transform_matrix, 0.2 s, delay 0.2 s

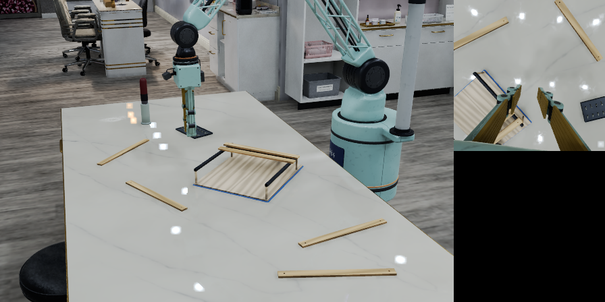R 754 28 137, -1 2 -100, -5 -100 -2, 48. Base. Camera 1126 1828 786, -25 -89 -38, -96 28 -1
matrix: 0.999 -0.045 -0.014 0.754 -0.045 -0.999 0.016 0.028 -0.015 -0.016 -1.000 0.137; gripper: 0.048
base: 0.000 0.000 0.000

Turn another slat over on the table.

matrix: 0.978 0.209 0.004 0.826 0.209 -0.978 0.000 -0.029 0.004 0.001 -1.000 0.129
